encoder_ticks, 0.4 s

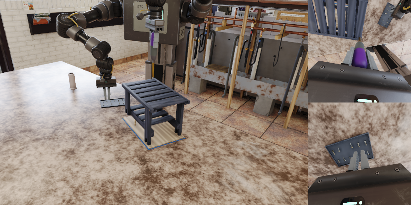R joints 80 20 -117 109 -64 -18 -36, 412 -151 44, 0 0 -100, 55 -83 0, 9. L joints 127 21 -105 126 -68 27 -29, 407 128 380, 1 -1 -100, -71 -71 0, 32. Torso joints 782. Base. Camera 1478 517 624, -85 -30 -44, -35 94 3
2961,2272,721,3287,1322,1841,1635,9,3489,2283,856,3478,1271,2350,1716,32,782,0,0,2048

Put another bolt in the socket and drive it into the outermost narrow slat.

2960,2272,721,3285,1323,1841,1633,9,3485,2281,841,3477,1283,2340,1713,0,783,0,0,2048
